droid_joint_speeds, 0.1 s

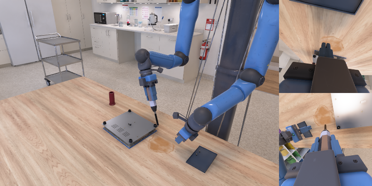R joints -1 0 109 22 -107 8, 431 -129 234, 0 36 -93, 0 -93 -36, 33. L joints -8 0 76 29 -75 100, 413 59 67, -1 -48 -88, 99 13 -9, 2. Torso joints 832. Base. Camera 1033 516 694, -56 -70 -44, -78 63 0

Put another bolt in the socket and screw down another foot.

[0.18, 0.03, -0.20, 0.40, 0.17, -0.18, 0.76, -0.10, 0.34, -0.73, 0.82, 0.36, -0.78, 1.00, 0.000, 0.000, 0.000, 0.00]
